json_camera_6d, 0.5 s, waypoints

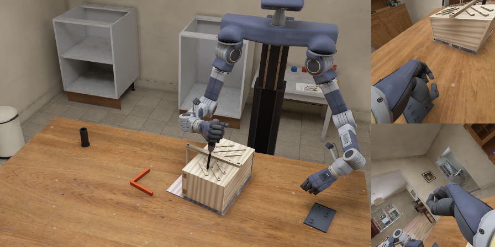R 180 29 1584, 97 15 -21, -23 15 -96, 0, tips 35 64 103, 20 38 67, 6 37 68, -9 33 63, -22 31 61. L 528 278 1717, -22 57 79, 88 -25 42, 4, tips 18 -34 106, 18 -61 108, 6 -44 74, -10 -40 66, -22 -39 60. Base. Camera 1230, 2 -85 -53
{"right": {"position": [0.180, 0.029, 1.584], "rotation": [0.116, -0.978, -0.176, -0.231, 0.146, -0.962], "gripper": 0.000, "thumb": [0.035, 0.064, 0.103], "index": [0.020, 0.038, 0.067], "middle": [0.006, 0.037, 0.068], "ring": [-0.009, 0.033, 0.063], "little": [-0.022, 0.031, 0.061]}, "left": {"position": [0.528, 0.278, 1.717], "rotation": [-0.432, -0.784, 0.446, 0.875, -0.246, 0.416], "gripper": 0.004, "thumb": [0.018, -0.034, 0.106], "index": [0.018, -0.061, 0.108], "middle": [0.006, -0.044, 0.074], "ring": [-0.010, -0.040, 0.066], "little": [-0.022, -0.039, 0.060]}, "base": [0.000, 0.000, 0.000]}

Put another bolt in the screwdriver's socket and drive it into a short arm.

{"right": {"position": [0.181, 0.035, 1.589], "rotation": [0.126, -0.977, -0.173, -0.227, 0.142, -0.964], "gripper": 0.000, "thumb": [0.034, 0.064, 0.102], "index": [0.020, 0.045, 0.059], "middle": [0.005, 0.045, 0.060], "ring": [-0.010, 0.044, 0.053], "little": [-0.022, 0.042, 0.047]}, "left": {"position": [0.528, 0.278, 1.717], "rotation": [-0.432, -0.784, 0.446, 0.875, -0.246, 0.416], "gripper": 0.004, "thumb": [0.018, -0.034, 0.107], "index": [0.018, -0.060, 0.108], "middle": [0.006, -0.044, 0.074], "ring": [-0.010, -0.040, 0.066], "little": [-0.021, -0.039, 0.060]}, "base": [0.000, 0.000, 0.000]}
